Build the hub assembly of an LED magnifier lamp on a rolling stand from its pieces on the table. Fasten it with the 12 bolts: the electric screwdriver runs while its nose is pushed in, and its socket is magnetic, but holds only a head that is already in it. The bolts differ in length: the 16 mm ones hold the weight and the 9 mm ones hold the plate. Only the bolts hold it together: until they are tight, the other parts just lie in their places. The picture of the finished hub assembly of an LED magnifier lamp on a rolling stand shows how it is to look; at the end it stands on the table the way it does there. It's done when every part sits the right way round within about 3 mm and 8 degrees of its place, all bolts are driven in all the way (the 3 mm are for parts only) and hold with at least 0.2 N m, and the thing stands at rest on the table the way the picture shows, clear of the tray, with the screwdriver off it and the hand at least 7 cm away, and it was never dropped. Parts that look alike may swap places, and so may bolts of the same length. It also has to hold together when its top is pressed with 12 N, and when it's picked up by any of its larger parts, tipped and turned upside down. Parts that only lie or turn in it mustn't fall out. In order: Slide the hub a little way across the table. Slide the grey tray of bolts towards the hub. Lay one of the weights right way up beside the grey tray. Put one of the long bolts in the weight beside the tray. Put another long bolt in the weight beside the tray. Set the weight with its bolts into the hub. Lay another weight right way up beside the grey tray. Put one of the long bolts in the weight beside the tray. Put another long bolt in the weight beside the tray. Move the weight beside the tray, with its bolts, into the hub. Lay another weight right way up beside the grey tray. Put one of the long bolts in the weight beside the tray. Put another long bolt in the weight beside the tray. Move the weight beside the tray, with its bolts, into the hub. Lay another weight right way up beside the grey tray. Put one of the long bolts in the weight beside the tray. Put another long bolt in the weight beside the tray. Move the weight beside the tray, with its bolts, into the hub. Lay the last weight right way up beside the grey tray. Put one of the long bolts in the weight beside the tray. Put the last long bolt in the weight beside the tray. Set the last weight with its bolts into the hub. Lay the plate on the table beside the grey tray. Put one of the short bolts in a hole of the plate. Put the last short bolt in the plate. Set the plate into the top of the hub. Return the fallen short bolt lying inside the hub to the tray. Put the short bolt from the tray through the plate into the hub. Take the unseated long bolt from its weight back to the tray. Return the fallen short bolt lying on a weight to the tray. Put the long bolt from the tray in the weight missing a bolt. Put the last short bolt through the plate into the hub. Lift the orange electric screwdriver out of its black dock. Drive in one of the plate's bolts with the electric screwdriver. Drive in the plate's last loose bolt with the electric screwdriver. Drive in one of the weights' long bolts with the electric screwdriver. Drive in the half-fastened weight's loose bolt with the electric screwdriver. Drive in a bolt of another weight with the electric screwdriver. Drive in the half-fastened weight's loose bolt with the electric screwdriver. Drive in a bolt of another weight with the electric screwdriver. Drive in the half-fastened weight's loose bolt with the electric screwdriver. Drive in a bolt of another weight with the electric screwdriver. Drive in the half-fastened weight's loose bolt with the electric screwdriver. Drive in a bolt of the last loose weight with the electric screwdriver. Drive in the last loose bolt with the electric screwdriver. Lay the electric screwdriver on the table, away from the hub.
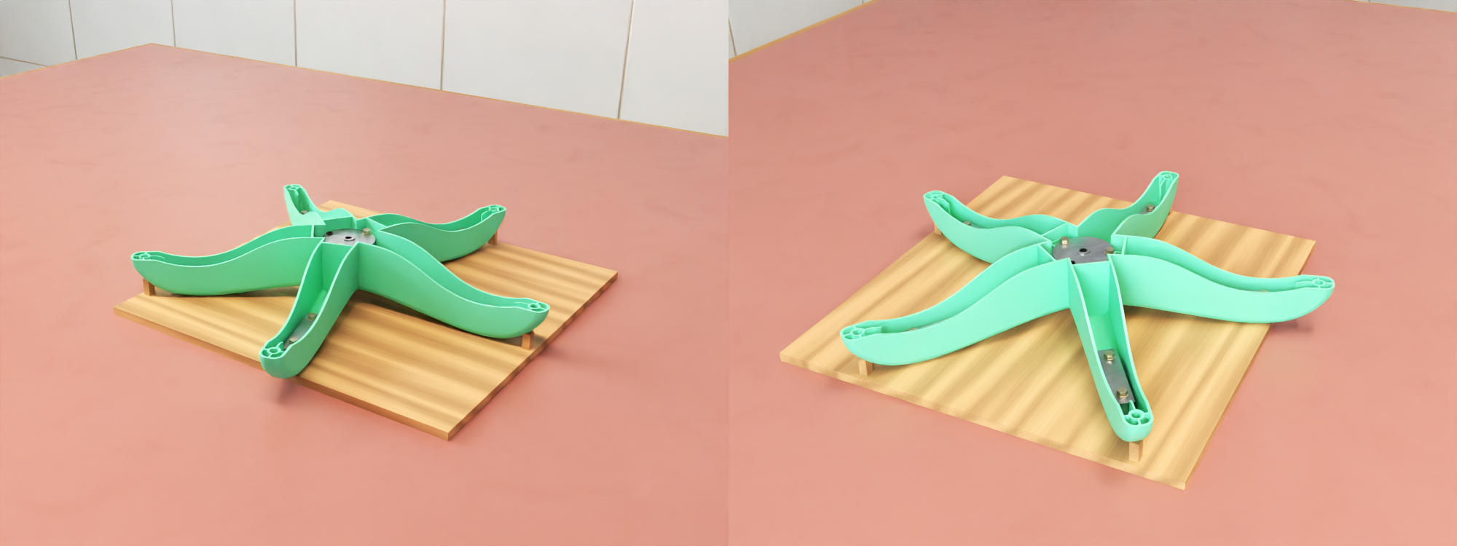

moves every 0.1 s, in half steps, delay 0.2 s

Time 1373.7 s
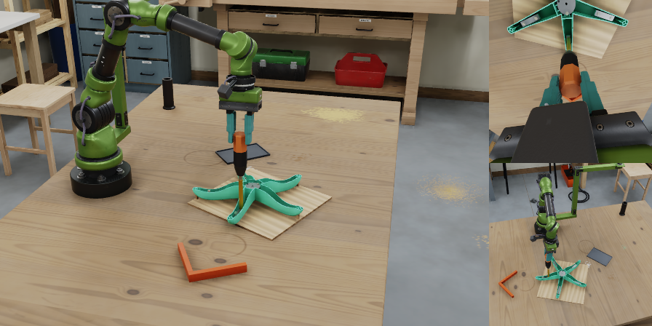C526 R495653588498599488597499475031e425581622

R498502535478500500500
R498504539476502501500
R498506542474500499500
R498508542474500499500
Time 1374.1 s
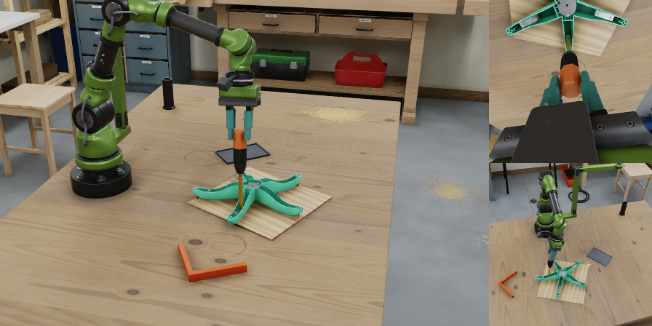C526 R495653594498597475597495476031e423579626

R499510540474500499500
R499512540476500501500
R499514538477500499500
R499514533481500499500
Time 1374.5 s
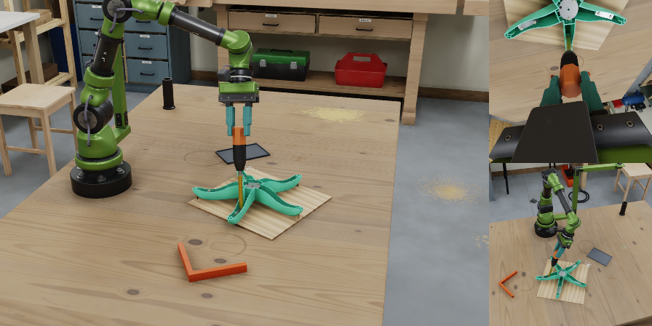C526 R495655603499589455597490477031e422578631

R500508522488500499500
R501502510496500499500
R501494506
R500490507
